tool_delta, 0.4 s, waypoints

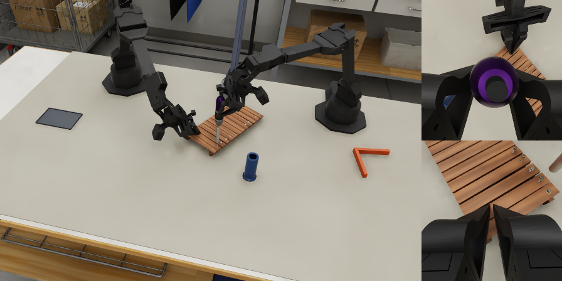R -14 852 942, 61 77 20, 31 0 -95, 4. L 58 706 882, -44 90 -3, -5 0 100, 30. Camera 887, 3 69 73, 100 -4 0

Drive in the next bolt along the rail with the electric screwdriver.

R500500500 L499500503500500500495
